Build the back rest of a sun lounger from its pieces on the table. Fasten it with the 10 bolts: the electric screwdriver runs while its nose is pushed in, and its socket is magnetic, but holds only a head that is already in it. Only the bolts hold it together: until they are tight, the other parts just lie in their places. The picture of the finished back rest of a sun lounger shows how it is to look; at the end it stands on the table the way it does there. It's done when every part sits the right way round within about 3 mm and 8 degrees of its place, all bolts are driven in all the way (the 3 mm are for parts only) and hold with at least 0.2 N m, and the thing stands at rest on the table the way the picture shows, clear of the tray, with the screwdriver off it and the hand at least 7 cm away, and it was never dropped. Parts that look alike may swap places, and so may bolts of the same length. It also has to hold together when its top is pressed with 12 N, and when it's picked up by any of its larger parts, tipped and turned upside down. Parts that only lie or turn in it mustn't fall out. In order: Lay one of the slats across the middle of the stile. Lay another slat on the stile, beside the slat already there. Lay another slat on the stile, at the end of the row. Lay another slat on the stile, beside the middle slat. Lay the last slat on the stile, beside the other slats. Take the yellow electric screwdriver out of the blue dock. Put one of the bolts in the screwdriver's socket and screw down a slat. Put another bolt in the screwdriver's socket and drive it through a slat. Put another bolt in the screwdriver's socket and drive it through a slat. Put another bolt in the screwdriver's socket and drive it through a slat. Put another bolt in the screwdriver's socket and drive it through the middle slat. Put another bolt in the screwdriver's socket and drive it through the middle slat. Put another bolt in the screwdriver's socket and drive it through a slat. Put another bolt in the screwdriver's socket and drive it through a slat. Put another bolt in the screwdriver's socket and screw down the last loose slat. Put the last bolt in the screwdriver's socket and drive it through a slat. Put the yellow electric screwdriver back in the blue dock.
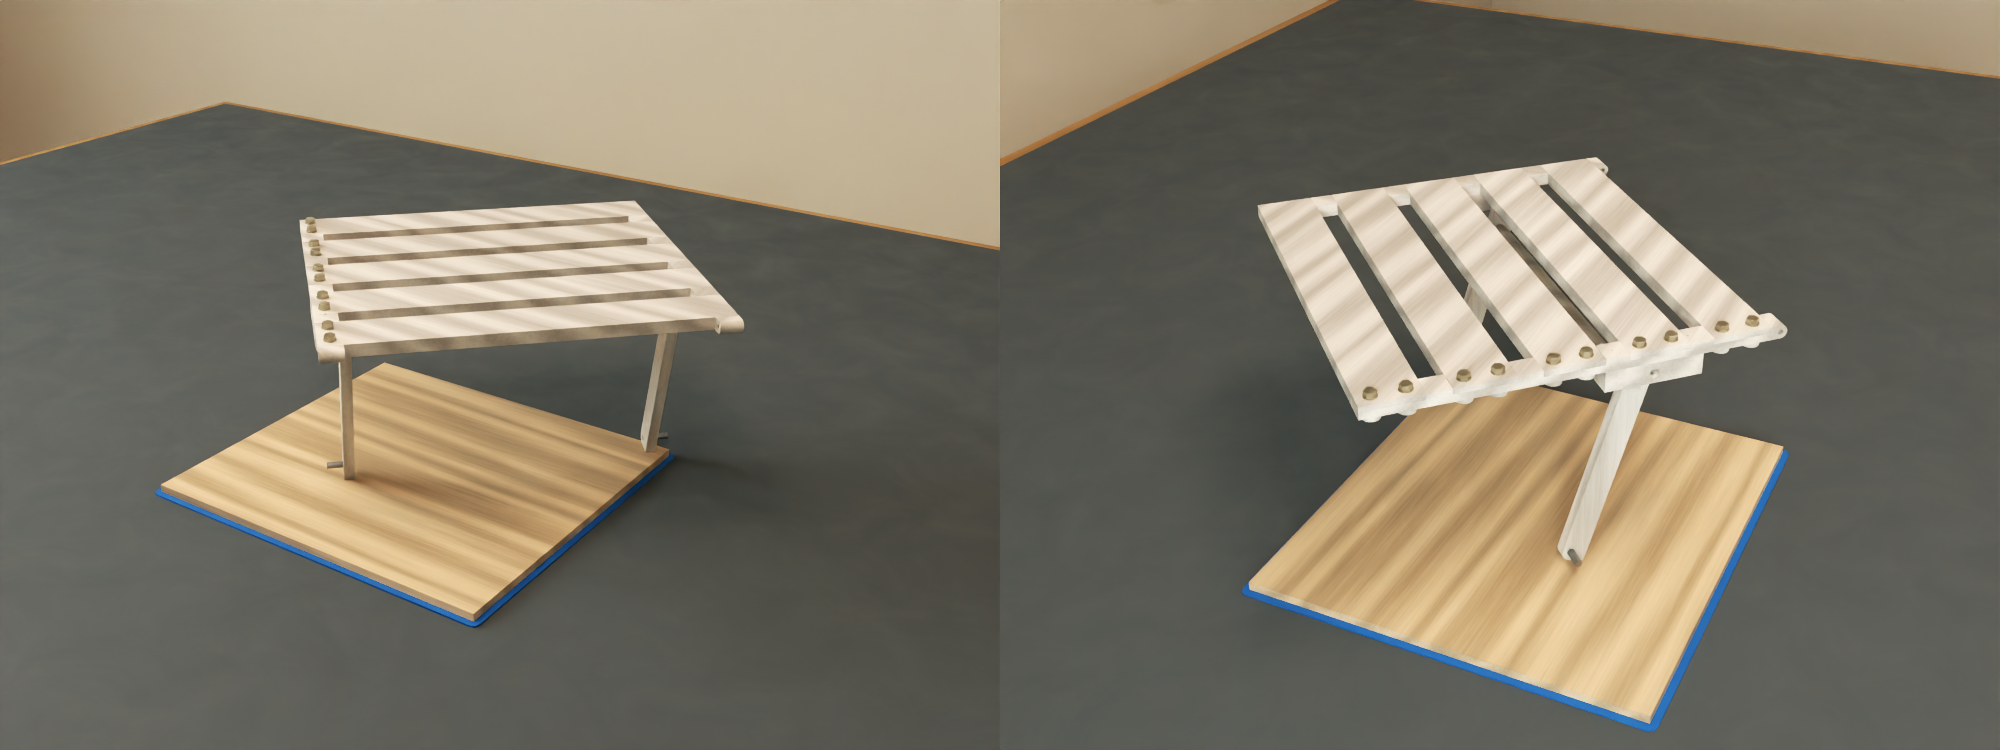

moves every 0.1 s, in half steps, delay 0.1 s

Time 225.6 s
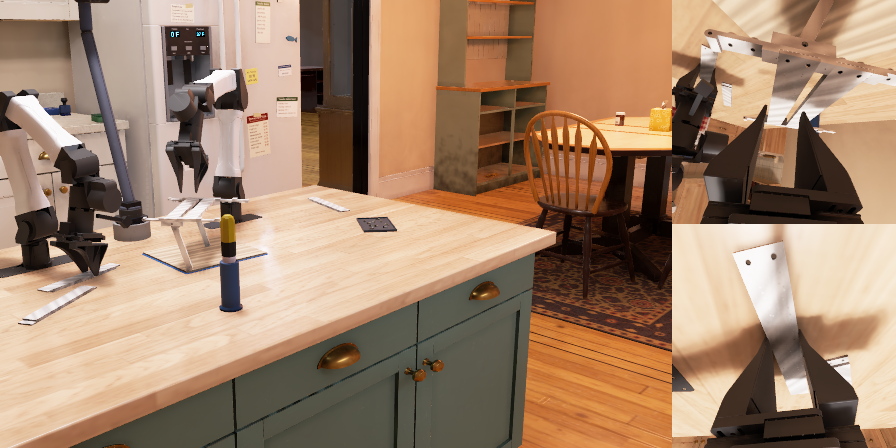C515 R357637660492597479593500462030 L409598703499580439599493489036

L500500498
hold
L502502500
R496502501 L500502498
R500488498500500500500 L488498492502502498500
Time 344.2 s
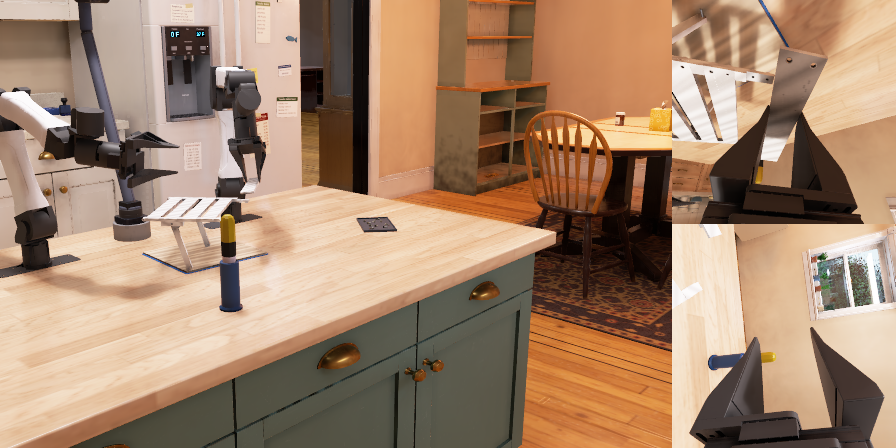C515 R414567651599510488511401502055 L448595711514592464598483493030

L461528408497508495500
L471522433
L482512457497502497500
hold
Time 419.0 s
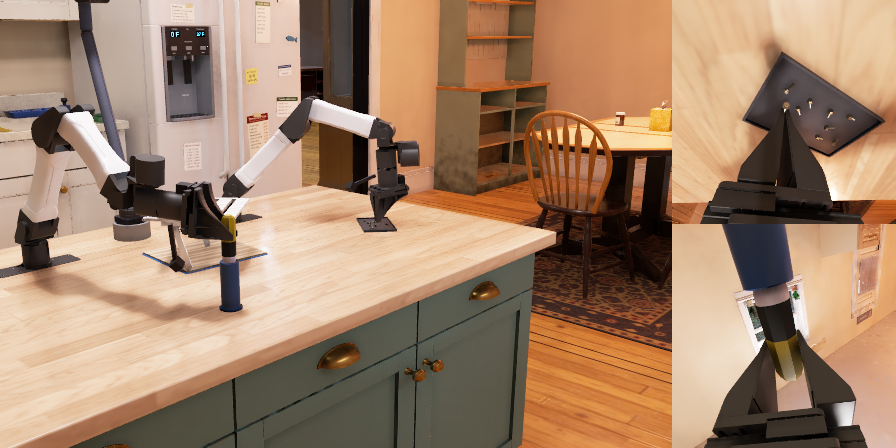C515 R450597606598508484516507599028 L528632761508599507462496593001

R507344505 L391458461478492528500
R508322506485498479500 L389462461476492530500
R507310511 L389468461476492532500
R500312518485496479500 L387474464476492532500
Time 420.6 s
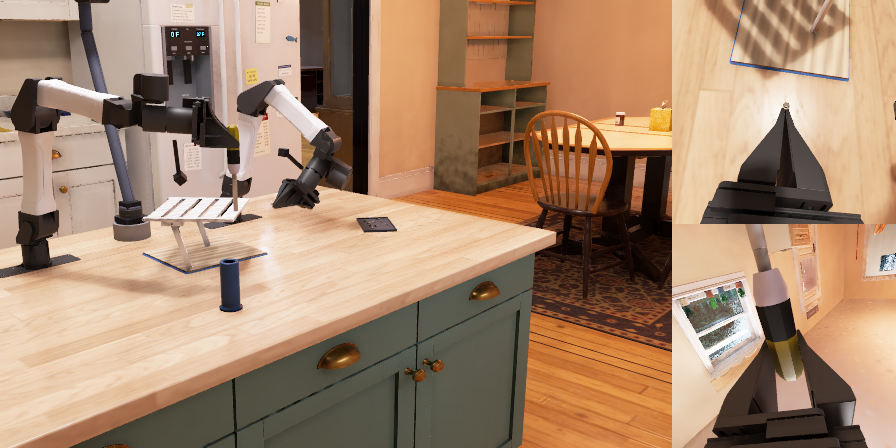C515 R448557653599506516484507598028 L454616736444568453442508581001

R477434624496476484500 L390476467477492534500
R476438622498476484500 L398474474477494534500
R476442622498476484500 L418476482482496529500
R477446624499476486500 L436482488484498522500
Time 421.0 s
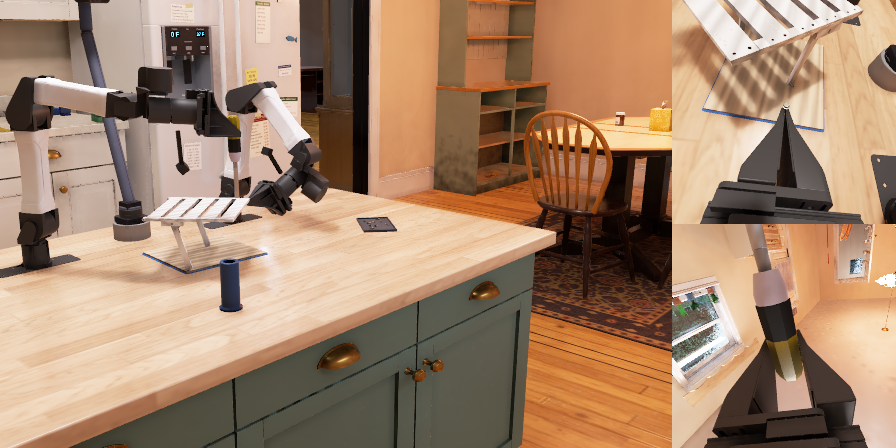C515 R446554674595505529470507595028 L436613730435549443437506577001

R477450624499476486500 L459488493490498512500
R473454625501476487500
R473460625501476487500
R475466627503476485500
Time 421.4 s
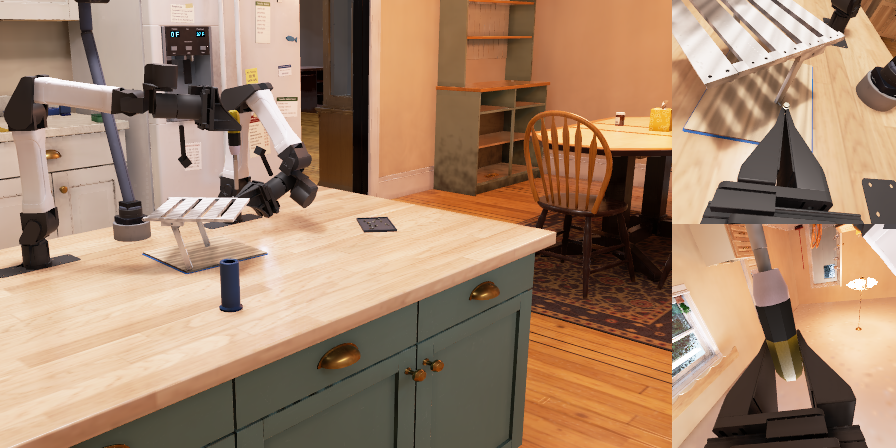C515 R443553695590505543457506590028 L430611729432542440436505577001

R475476625503476487500
R472482623503476487500
R473484619503476487500
R477486616503476485500
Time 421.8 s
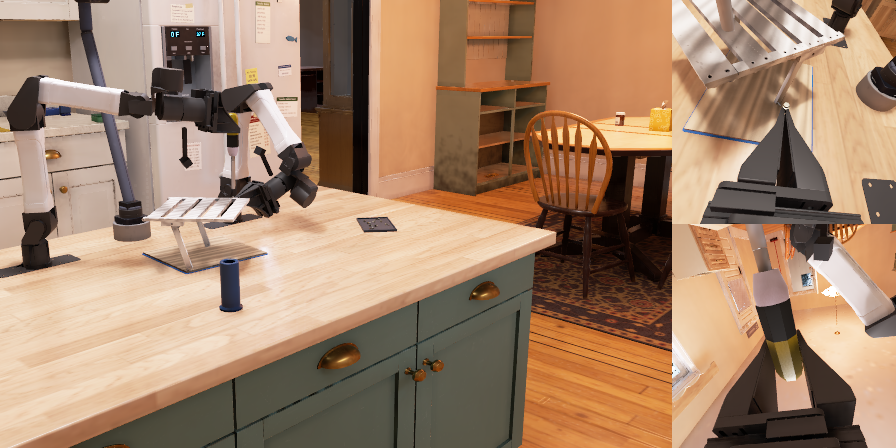C515 R439557716583508555444505583028 L430611729432542440436505577001

R484486600505480487500
R491488578505486487500
R496484548
R501476524503496487500
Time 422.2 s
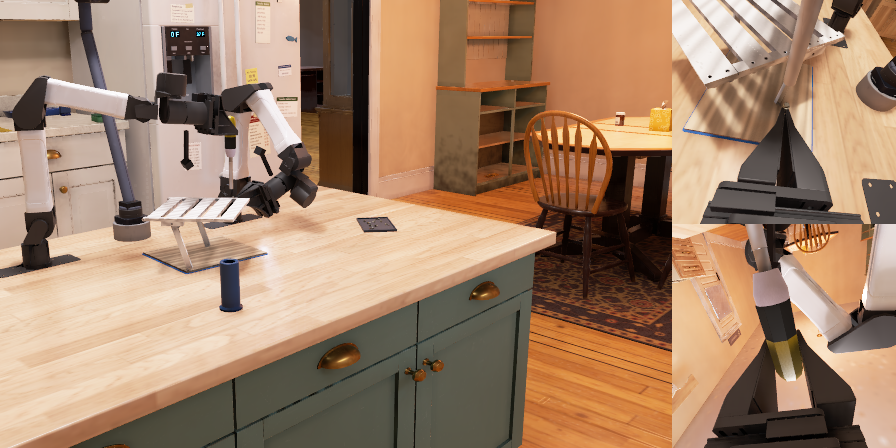C515 R436561731576507564436505576028 L430611729432542440436505577001

hold
hold
hold
hold
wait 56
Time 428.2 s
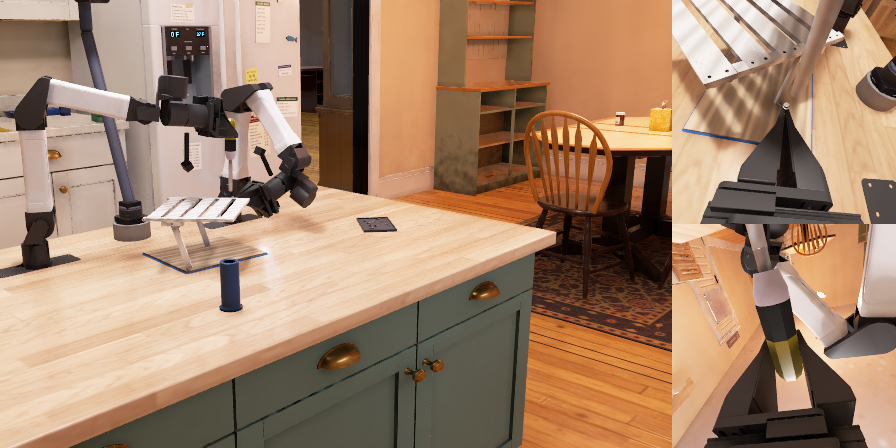C515 R435562733576508565435504576028 L430611729432542440436505577001

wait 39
L494492499497500503500
R505458505 L488486503497500507500
R505456505505500485500 L485482505498500509500
R505454505 L485480505498500511500
L490480502497500507500
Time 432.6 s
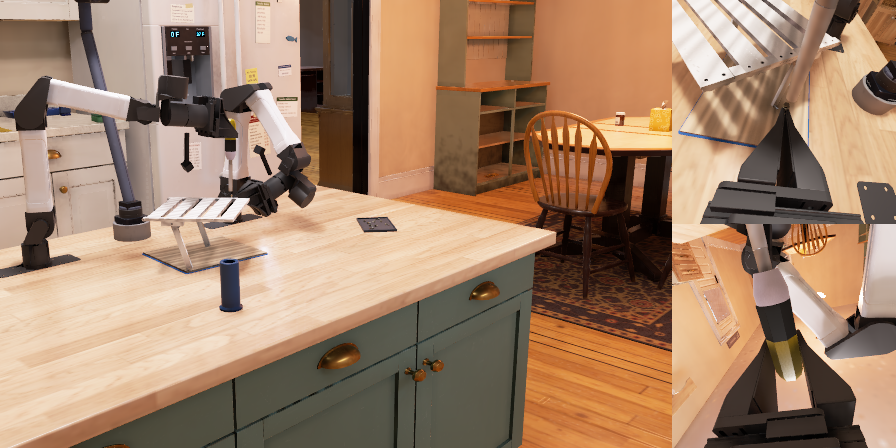C515 R435562733576508565435504576028 L428610730431540440436503576001

R503452505 L497480497497500503500
R503456505 L501482496496500499500
R505464505503500487500 L503482493
R507470503502498489500 L505484493494498499500
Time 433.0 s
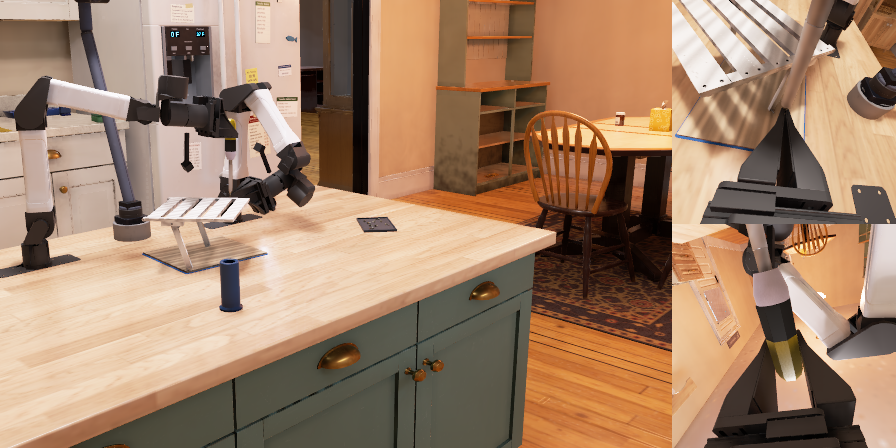C515 R435562733576508565435504576028 L428608730430538440436502576001

R506478499502496491500 L507484494
R508482498501492494500 L507484494495496503500
R506482501501490494500
R503480503
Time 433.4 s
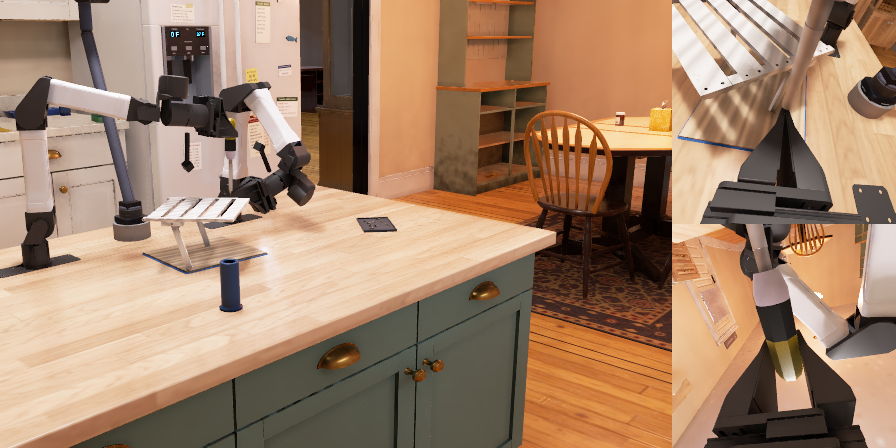C515 R436562733574508567433505574028 L428607730430538439435503576001

R497476505503500493500
R495474505503504493500
hold
hold
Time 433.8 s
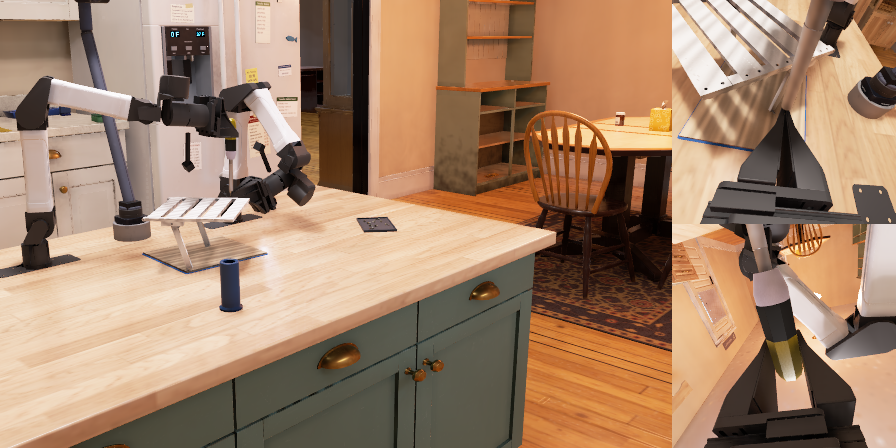C515 R435562733574508567433504574028 L428607730430538439435503576001

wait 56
R494476501 L507488496497496505500
L509488496499496504500
R495476503 L510490498
R497478503 L510490498
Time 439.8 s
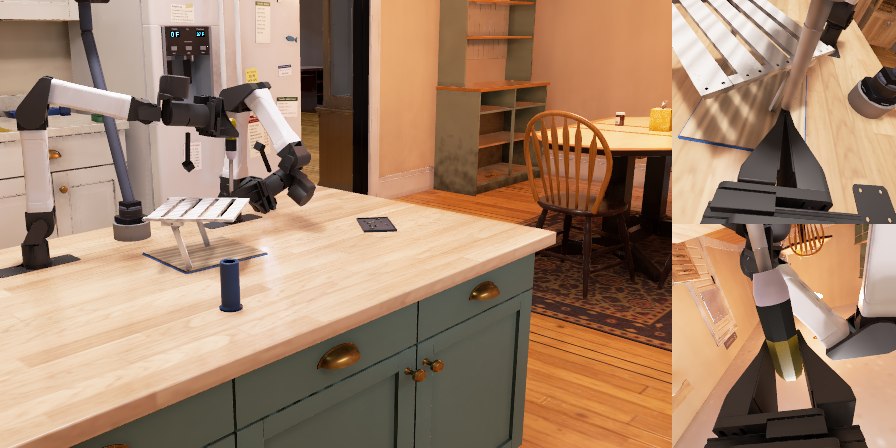C515 R436562733574508566433504574028 L429607730430538439435503576001

R497478503503498493500 L510490498
hold
hold
hold
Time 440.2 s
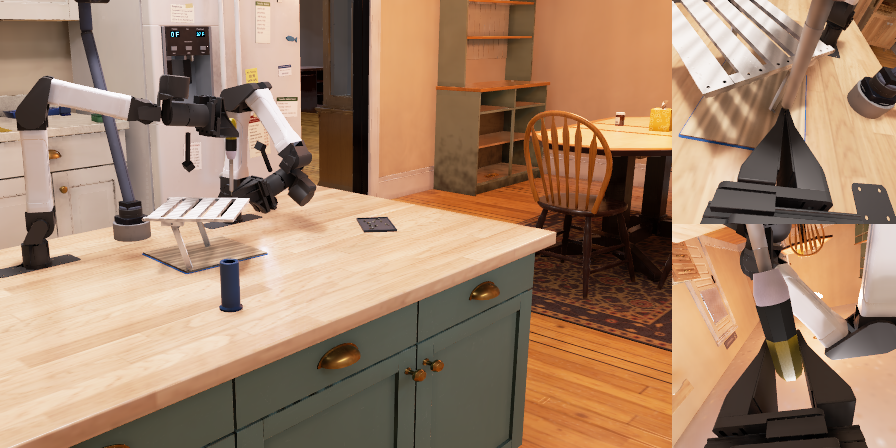C515 R436562733575508566433505574028 L429607730430538439435503576001

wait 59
R495476503503502493500 L509490494
R495474503503508493500 L507488494497496503500
R493474504505516493500 L506484492
R493480504505522495500 L506482492495494505500
R494482501505526495500 L506480492
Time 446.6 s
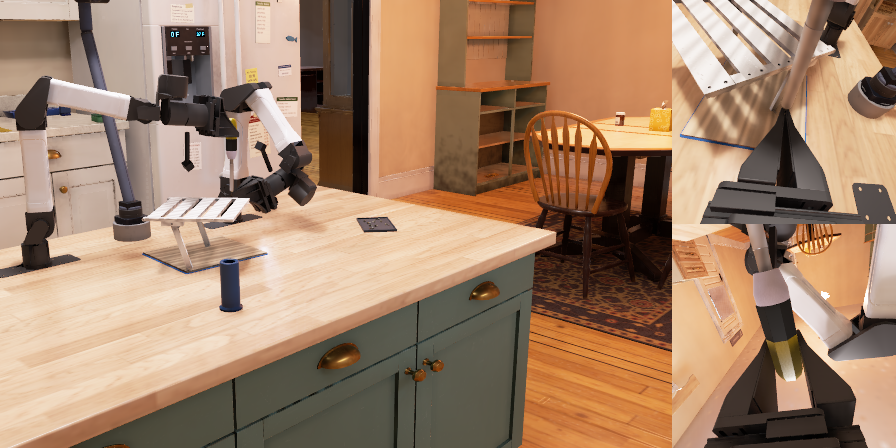C515 R436562733579508561438505579028 L429607730430538439435503576001

R495484503505526497500
R495484503505526497500
R495484503505522497500
R496484501505514497500
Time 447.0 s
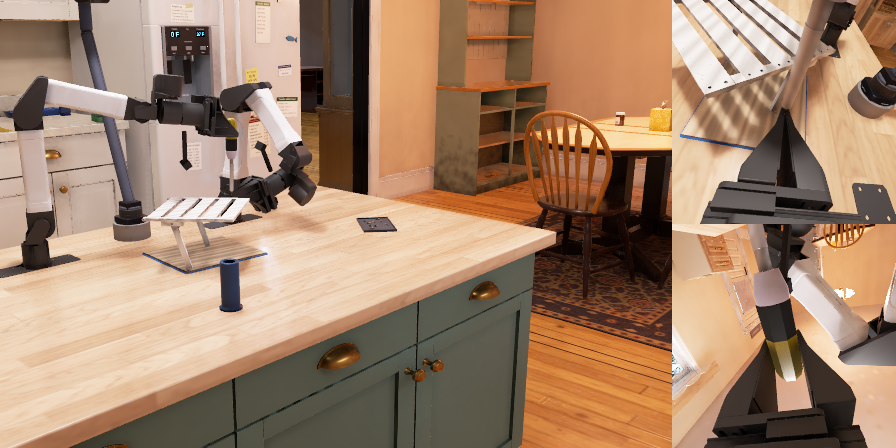C515 R436562732588508547452505588028 L429607730430538439435503576001

R498484498503504495500
R498484498
hold
hold
R496484501503498495500
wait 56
R497488503503504495500 L505480493495496503500
R498490502503510497500
R502496500502520498500 L505480493495496503500
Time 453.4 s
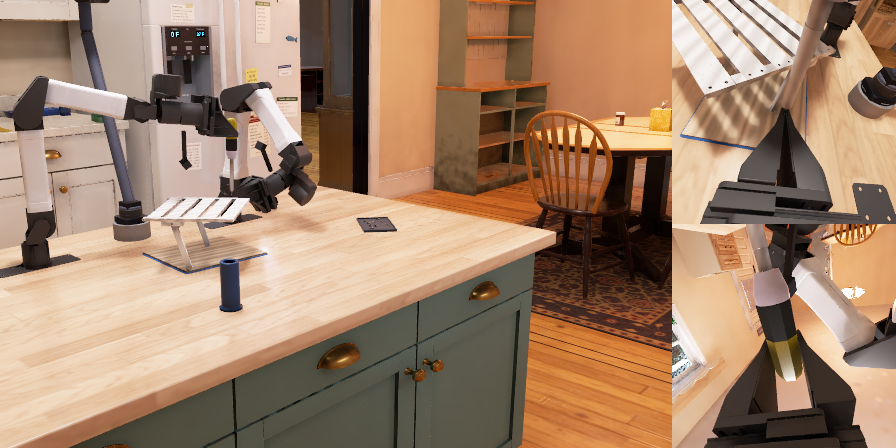C515 R436562732590508544456504590028 L429607730430538439435503576001

R502500502500526500500
R504500501500528500500
R504498501502530500500
R504498501502526500500
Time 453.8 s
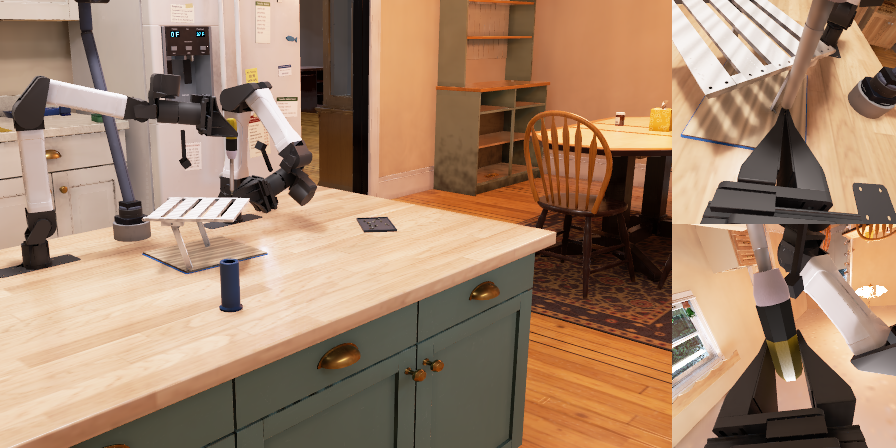C515 R436562732595509531468504595028 L429607730430538439435503576001

R504498501502522500500
R503494497
R500488492502504498500
R498488492501500496500
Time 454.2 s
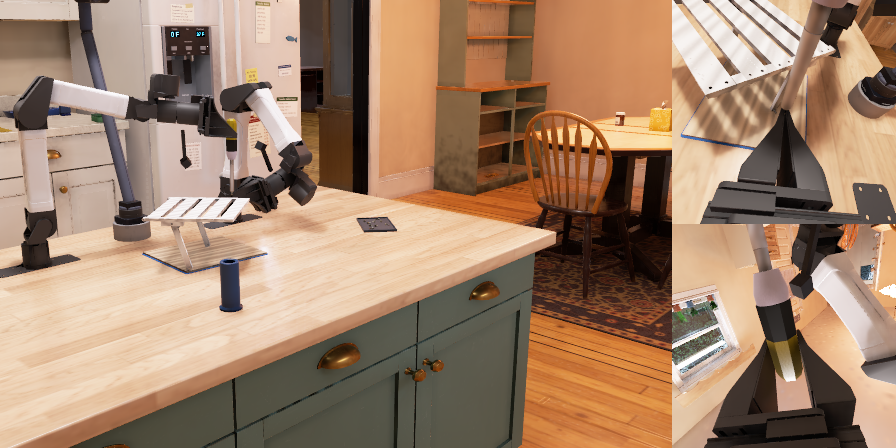C515 R436562731598509519481504598028 L429607730430538439435503576001

hold
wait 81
L503482493495496503514
R497486497 L503482493495496503511
R499480496 L505486493
